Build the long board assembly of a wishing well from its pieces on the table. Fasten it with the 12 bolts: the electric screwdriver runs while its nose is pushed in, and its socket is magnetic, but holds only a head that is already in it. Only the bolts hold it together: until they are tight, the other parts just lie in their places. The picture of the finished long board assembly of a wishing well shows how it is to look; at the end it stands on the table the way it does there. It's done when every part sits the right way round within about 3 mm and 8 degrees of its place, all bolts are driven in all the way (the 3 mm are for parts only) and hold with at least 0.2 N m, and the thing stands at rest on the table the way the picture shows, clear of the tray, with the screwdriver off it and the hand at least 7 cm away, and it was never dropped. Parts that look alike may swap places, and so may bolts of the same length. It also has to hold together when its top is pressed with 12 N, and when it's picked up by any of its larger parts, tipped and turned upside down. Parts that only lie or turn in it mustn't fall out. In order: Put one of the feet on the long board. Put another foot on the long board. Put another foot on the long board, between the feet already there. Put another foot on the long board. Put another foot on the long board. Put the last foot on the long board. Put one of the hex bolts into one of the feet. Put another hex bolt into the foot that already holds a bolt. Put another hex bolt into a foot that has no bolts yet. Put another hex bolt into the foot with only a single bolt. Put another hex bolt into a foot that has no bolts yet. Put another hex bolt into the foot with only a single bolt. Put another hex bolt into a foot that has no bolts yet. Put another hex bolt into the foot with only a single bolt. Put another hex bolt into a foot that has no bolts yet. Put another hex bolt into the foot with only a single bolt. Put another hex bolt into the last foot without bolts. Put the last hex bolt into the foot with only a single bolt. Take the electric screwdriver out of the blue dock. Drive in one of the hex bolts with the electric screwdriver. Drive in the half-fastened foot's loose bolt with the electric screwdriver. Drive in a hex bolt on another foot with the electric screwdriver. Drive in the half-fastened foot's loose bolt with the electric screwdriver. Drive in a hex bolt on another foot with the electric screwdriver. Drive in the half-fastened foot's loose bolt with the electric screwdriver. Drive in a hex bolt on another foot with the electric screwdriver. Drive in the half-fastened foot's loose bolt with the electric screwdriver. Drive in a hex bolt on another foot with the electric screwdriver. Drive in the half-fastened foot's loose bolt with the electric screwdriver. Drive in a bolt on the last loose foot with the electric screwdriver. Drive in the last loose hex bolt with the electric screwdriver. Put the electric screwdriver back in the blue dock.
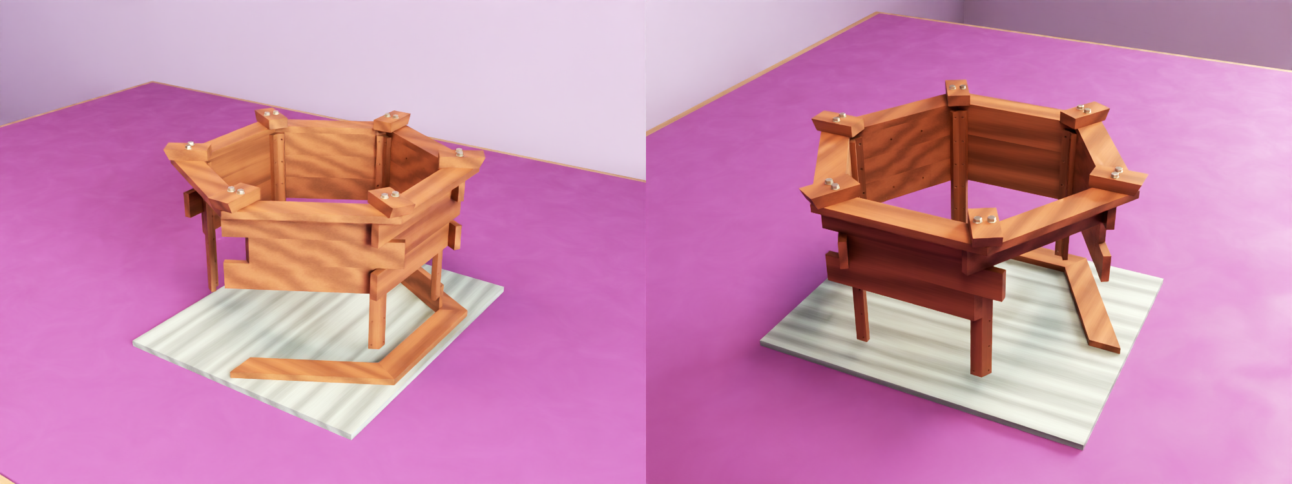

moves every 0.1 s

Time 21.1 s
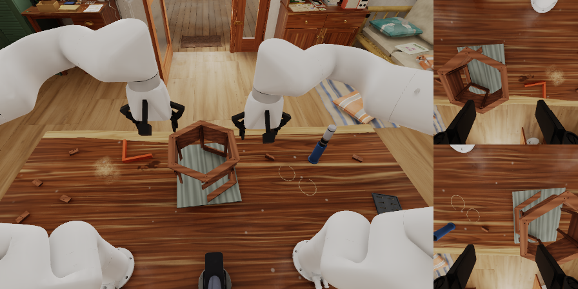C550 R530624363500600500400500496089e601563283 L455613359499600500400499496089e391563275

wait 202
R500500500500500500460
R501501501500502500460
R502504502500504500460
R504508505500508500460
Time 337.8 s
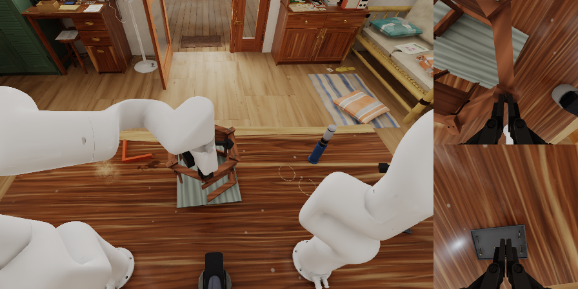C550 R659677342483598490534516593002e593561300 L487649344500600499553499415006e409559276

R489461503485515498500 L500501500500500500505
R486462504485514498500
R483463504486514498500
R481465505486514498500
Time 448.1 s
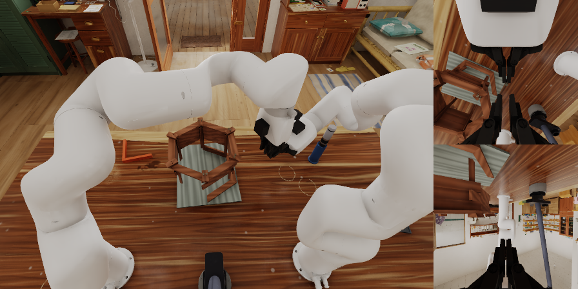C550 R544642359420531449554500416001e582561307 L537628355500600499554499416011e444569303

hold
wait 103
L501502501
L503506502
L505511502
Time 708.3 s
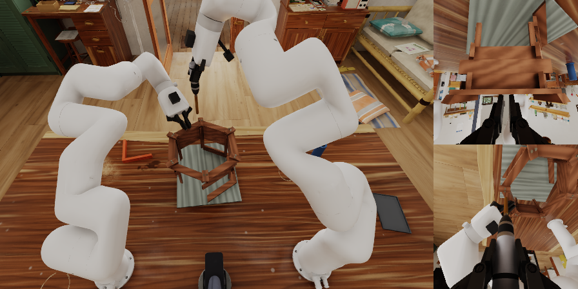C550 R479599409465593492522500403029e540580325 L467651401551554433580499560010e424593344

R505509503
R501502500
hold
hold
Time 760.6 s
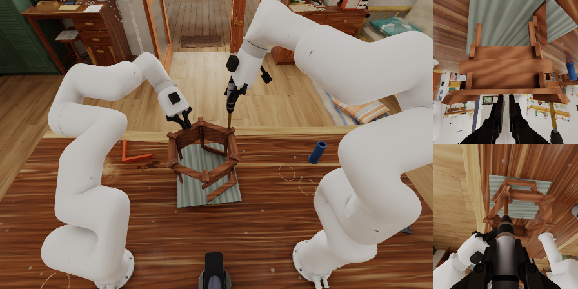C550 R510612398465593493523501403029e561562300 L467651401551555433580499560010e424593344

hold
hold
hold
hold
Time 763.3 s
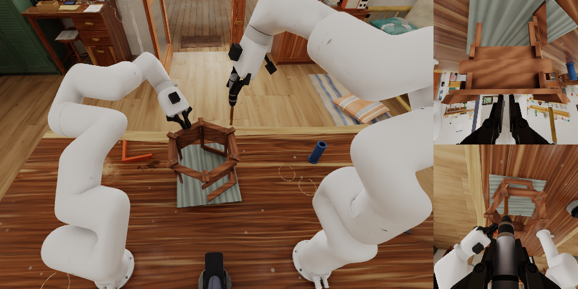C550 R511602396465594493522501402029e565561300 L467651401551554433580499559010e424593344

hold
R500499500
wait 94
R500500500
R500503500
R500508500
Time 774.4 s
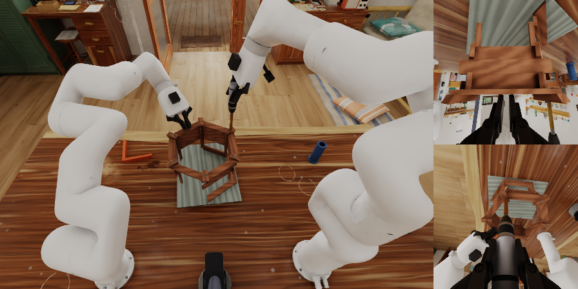C550 R511609396465594493522501402029e565561299 L467651401551554433580499560010e424593344

hold
hold
hold
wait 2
R500500500
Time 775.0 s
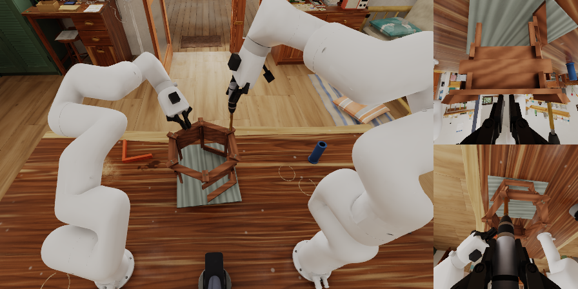C550 R511609396466594493522501402029e565561299 L467651401551554433580499560010e424593344

R500501499
R500503499
R500504500
R500506500
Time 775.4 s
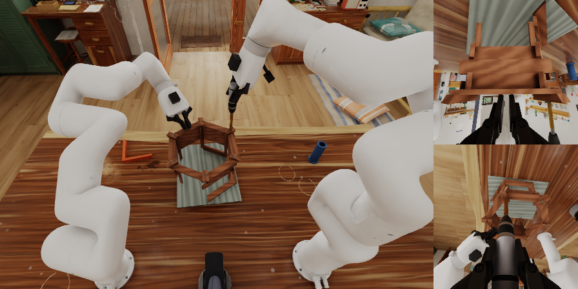C550 R511610396466594494522501402029e565561298 L467651401551554433580499560010e424593344

R500506500
R500507500
hold
R499507500
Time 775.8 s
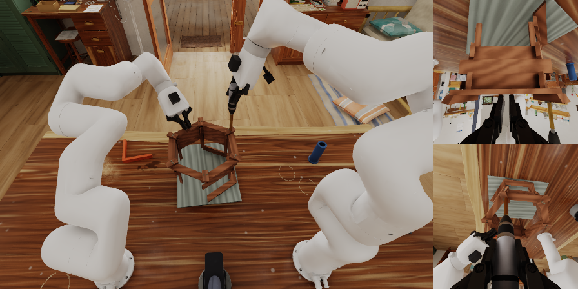C550 R511610396465594493522501402029e565561299 L467651401551555433580499560010e424593344

R499506499
hold
hold
hold
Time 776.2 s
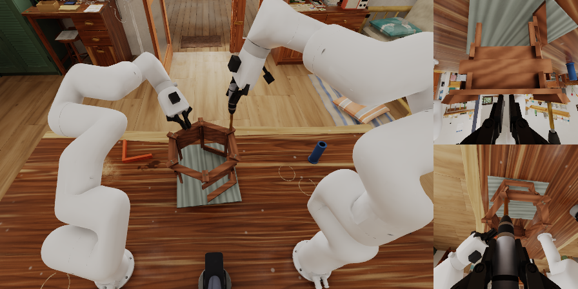C550 R511611396466594494522501402029e565561298 L467651401551555433580499560010e424593344

R500506500
hold
hold
R499506499
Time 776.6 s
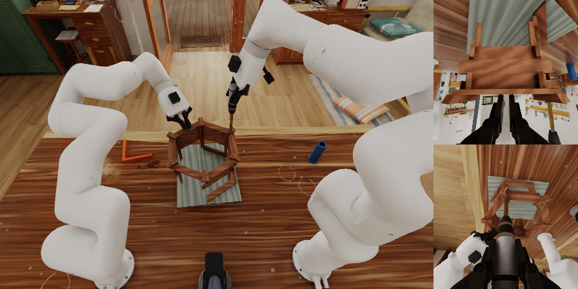C550 R511611396465594493522501402029e565561298 L467651401551555433580499560010e424593344

hold
R499506500
hold
hold
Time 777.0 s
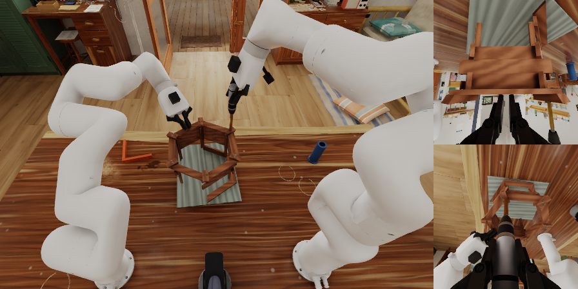C550 R511611396466594493522501402029e565561299 L467651401551555433580499560010e424593344

hold
hold
hold
hold
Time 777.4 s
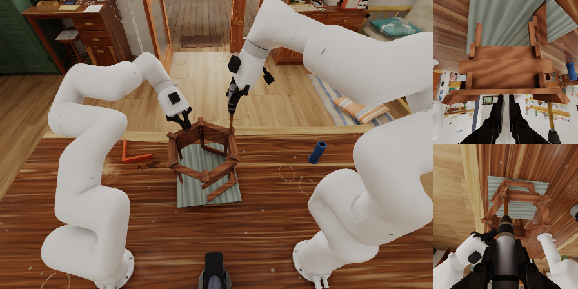C550 R511611396465594493522501402029e565561299 L467651401551555433580499560010e424593344

hold
hold
R500506499
hold
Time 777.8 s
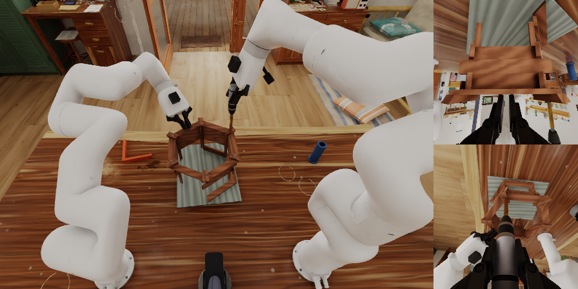C550 R511611396465594493522501402029e565561298 L467651401551555433580499560010e424593344

hold
hold
R499506499
hold
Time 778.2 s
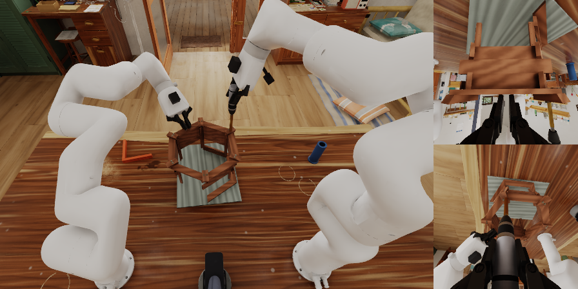C550 R511611396465594494522501402029e565561298 L467651401551555433580499560010e424593344

hold
hold
hold
hold
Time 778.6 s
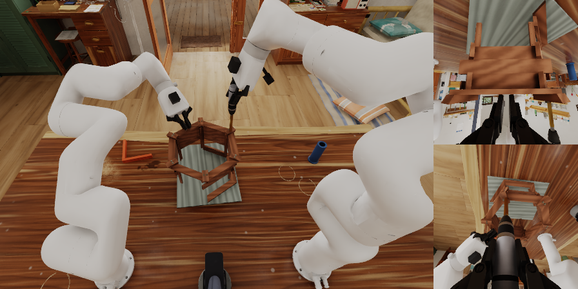C550 R511611396466594494522501402029e565561298 L467651401551555433580499560010e424593344

hold
R500506500
hold
hold
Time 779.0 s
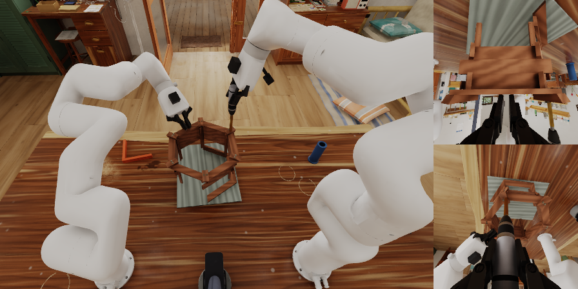C550 R511612396465594493522501402029e565561298 L467651401551555433580499560010e424593344

hold
R500506500
hold
hold
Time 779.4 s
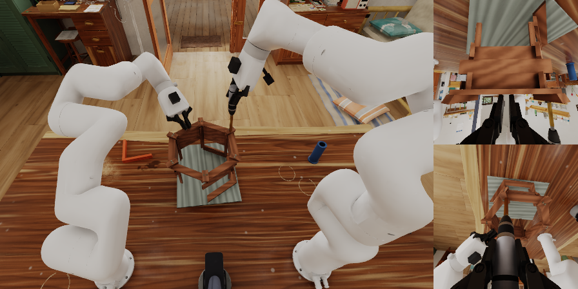C550 R511612396465594493522501402029e566561298 L467651401551555433580499560010e424593344

R499506500
hold
R499506500
hold
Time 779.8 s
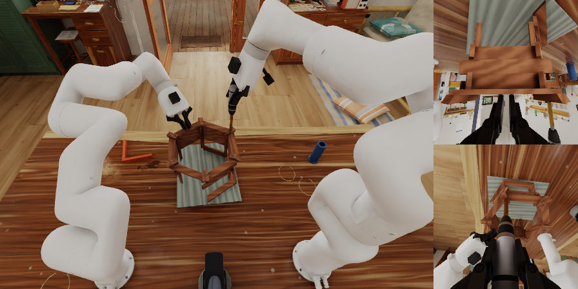C550 R511612396465594493522501402029e566561299 L467651401551555433580499560010e424593344

hold
hold
hold
hold
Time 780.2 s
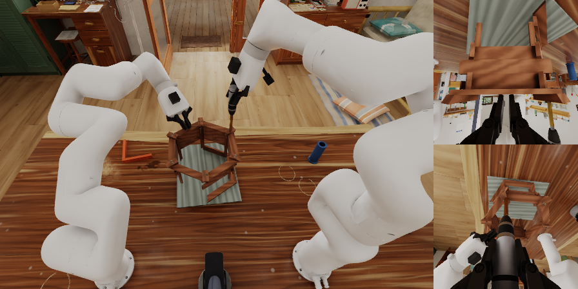C550 R511612396465594493522501402029e566561299 L467651401551555433580499560010e424593344

hold
R499504499499498500500
R499501499499496500500
R499499499500495500500
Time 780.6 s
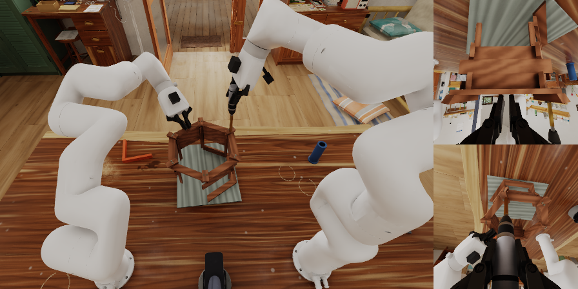C550 R511611396466594492525501403029e566561299 L467651401551555433580499560010e424593344

R499497499500495500500
R499494499500496500500
R500488499
R500483499
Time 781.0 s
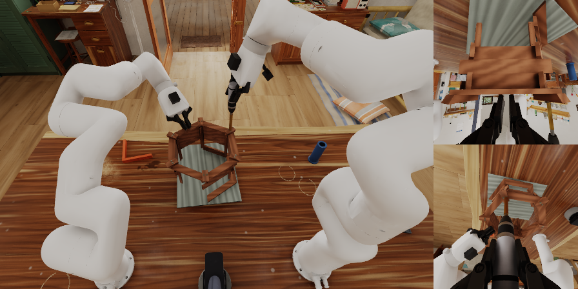C550 R511608396466594491530501404029e564561300 L467651401551554433580499560010e424593344

R501485500
R500487500
R501487501
R512483501
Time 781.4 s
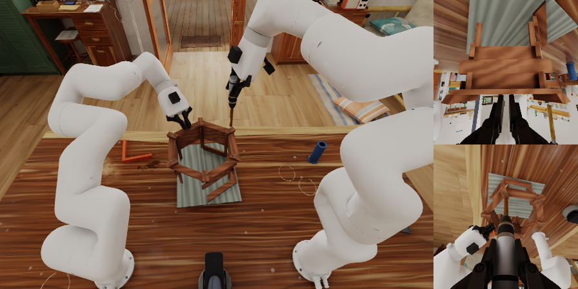C550 R511603396466594491529501404029e562562301 L467651401551554433580499560010e424593344

R527477501500501500500
R543480500e550494504 L499505499
R550490499499501500500 L499504499
R556498500 L499501499
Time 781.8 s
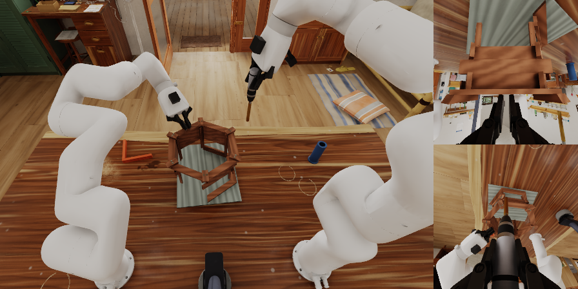C550 R529597396466594491528501404029e579560302 L467651401550555433580499560010e424593344

R554500498500501501500 L499499499
R556502498 L499495500
R557505498500501500500 L500490500
R555507497 L500488501
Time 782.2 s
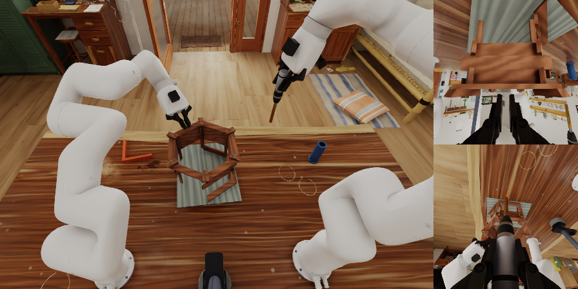C550 R551598395466594492527501404029e599563301 L466649401550555433580499560011e424592343

R557509498499501500500e520505489 L499488501
R558511499499502500500 L492481501504499504500
R554512499 L484472500510499507500
R555514498500501499500 L471468500515500510500
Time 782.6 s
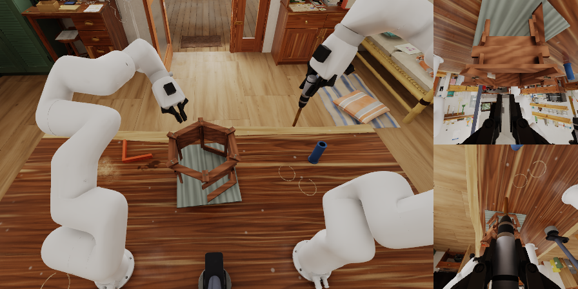C550 R575603395465593492525501403029e607565297 L462639401547564439580498560011e423587339

R554516498500501500500 L459479498515501512500
R552518499500501500500 L450486498515500512500
R553520499 L449484500517500512500
R551523500500502500500 L448489500517500513500
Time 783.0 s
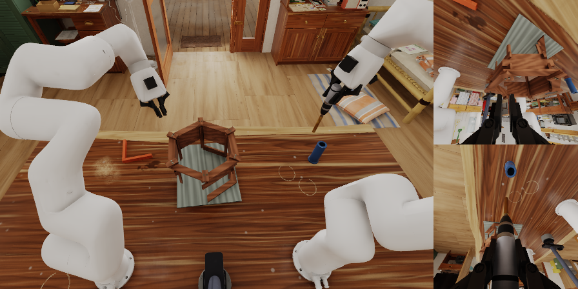C550 R597611395465593492524501403029e613568295 L442634400535582455580499560011e421574327

R547527500 L448491500517500513500
R535532500 L447491500517500513500
R522534499 L448494499516501513500
R510532500 L450494499516501512500
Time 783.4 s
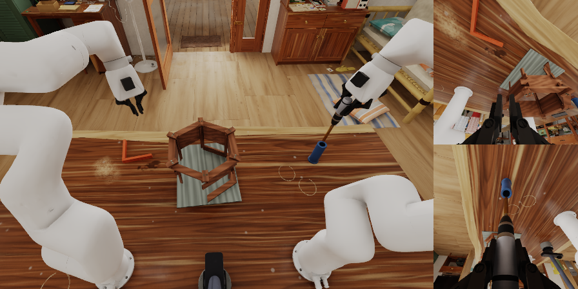C550 R609624394465593492523501403029e618570294 L421631400519595475580499560011e418565312

R505528500 L449494500516500512500
R501526501 L451494501516500512500
R499525501e506504497 L457495500515500511500
R499525500500501500500 L468495500511500508500
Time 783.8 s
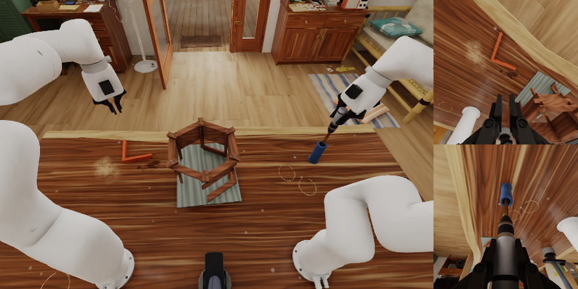C550 R610635395465593492522501403029e620571293 L402628399505600496580499560011e413561298

R499524500 L479496500507500506500
R499524500 L491498500
R500524499
R500523500 L500499500501500500500
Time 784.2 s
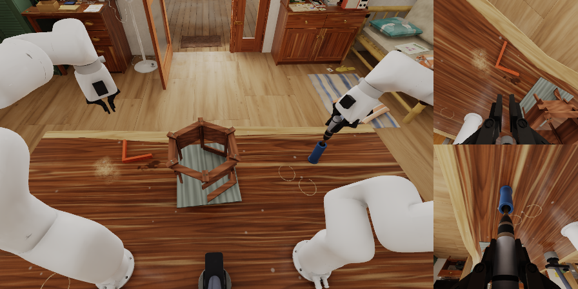C550 R610646394465593492522500402029e622573293 L399627399501600500580500560011e412560294

R501521500 L500500500
R500516500
R500510499e504503498
R499505500
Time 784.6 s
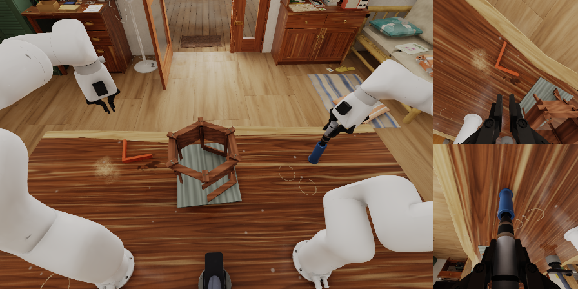C550 R610652394465593493522501402029e623574294 L399627399501600500580499559011e412560294

hold
hold
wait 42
R500500500
R499501500
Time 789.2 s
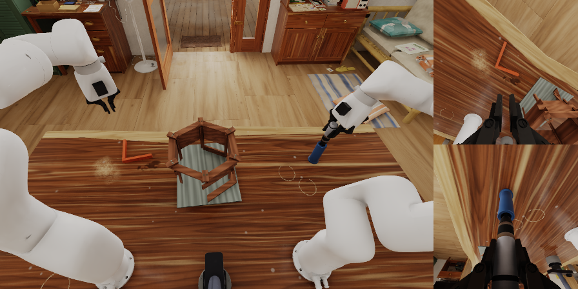C550 R610652394465593493522501402029e623574294 L399628399501600500580499559011e412560294

R499503499
R500505499
R501506500
R501506500
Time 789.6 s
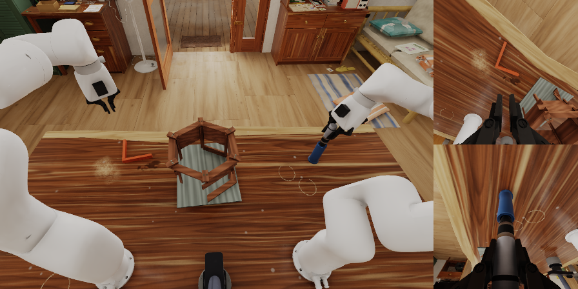C550 R610655394465593493522501402029e624574294 L399628399501600500580499559011e412560294

R499505500
R500504500
R500503499
R500498500
